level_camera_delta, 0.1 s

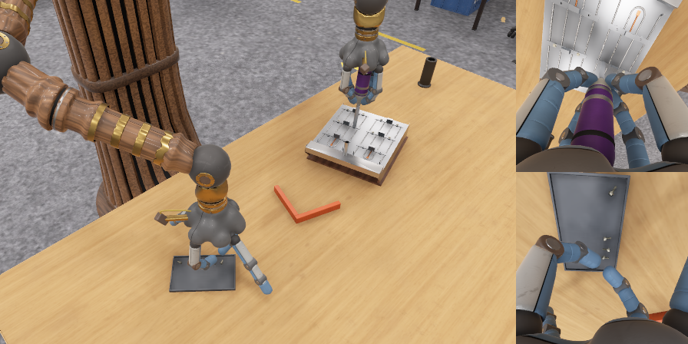R -90 836 620, 0 100 0, 64 0 76, 12, tips 0 -16 162, 146 0 157, 0 16 162, -146 0 158. L 293 702 1088, 5 100 -3, -82 2 -57, 19, tips 0 20 177, 22 0 178, 0 -18 176, -17 1 177. Base. Camera 1630, 0 68 74, 100 0 0

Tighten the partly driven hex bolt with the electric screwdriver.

R500500500500500500501t500500500i500500500m500500500r499500500 L500496500500500500485t503483490i467504477m505522485r519495488 B500500500
